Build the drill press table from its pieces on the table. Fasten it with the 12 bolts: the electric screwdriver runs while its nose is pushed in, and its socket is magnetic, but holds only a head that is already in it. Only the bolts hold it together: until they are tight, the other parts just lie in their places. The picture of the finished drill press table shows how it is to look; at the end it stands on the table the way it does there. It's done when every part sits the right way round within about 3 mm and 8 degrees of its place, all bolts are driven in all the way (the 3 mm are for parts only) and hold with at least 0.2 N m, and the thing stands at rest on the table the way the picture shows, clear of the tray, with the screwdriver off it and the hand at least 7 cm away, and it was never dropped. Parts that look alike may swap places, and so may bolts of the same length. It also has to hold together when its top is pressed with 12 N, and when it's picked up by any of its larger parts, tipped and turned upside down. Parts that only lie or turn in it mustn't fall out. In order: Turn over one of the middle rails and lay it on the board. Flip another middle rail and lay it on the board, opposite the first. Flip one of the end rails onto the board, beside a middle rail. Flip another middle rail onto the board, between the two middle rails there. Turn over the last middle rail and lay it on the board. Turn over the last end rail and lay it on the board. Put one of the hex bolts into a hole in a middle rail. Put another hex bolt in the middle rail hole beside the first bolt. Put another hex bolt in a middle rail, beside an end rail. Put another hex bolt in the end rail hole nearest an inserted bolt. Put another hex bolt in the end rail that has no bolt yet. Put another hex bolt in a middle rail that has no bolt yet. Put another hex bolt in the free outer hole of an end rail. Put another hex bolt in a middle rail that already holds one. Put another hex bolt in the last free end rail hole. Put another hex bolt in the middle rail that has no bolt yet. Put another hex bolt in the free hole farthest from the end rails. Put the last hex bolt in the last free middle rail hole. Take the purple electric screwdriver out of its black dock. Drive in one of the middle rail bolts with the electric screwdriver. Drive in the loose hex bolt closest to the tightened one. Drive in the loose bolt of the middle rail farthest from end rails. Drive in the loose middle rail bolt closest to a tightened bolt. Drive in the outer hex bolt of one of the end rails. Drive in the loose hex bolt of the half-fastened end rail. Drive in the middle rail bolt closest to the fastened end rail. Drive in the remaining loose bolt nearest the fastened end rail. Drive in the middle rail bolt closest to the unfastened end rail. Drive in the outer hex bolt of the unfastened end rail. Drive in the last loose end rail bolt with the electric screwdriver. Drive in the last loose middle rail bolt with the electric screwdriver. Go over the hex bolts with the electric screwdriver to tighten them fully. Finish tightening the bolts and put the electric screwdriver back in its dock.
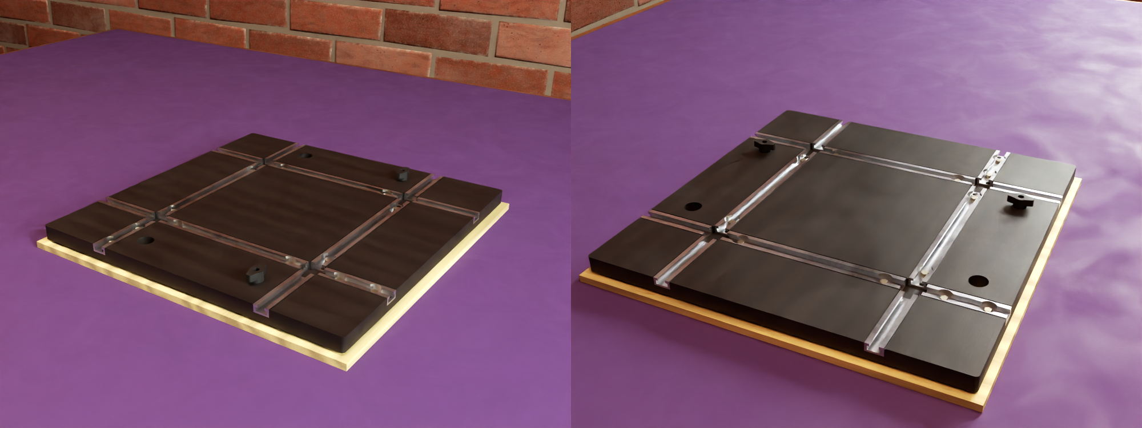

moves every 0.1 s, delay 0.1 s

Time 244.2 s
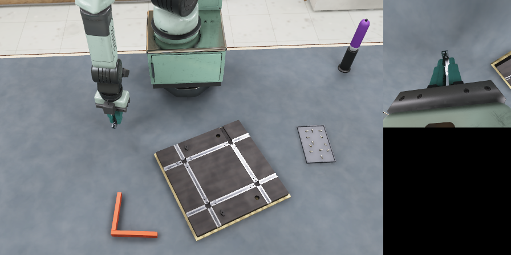C554 R442747439495600501599505487013e457607444

R553499491500492501500
R555499491500491501500
R553500492500491500500
R553501494500491500500
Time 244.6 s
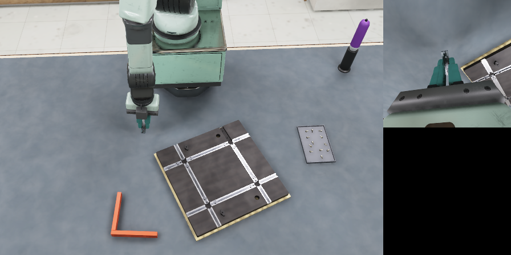C554 R466746435493600500600507500013e481607438

R553502496500491500500
R554503498500491500500
R554503500500490501500
R554503502500490501500
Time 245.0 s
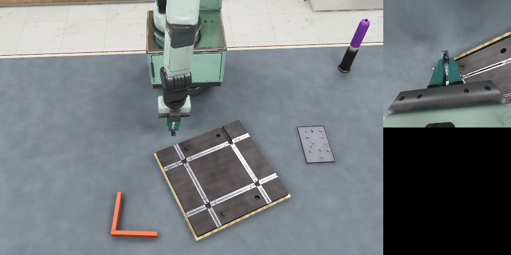C554 R489747434492600499599508514013e504608440

R554503504500490501500
R554504505500489500500
R552507504500489500500
R548510505500489501500
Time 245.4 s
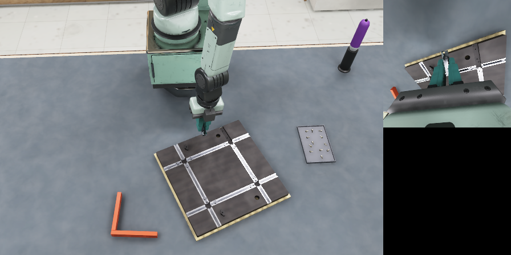C554 R513749435491600497595509529013e524610447

R535514504499490501500
R522517504500492500500
R511515502500495500500
R503511501
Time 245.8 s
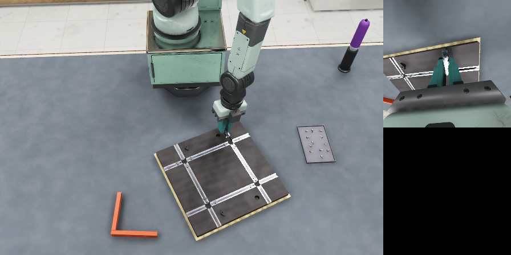C554 R527755437490599496590510542013e536617449

R500506500
hold
hold
hold
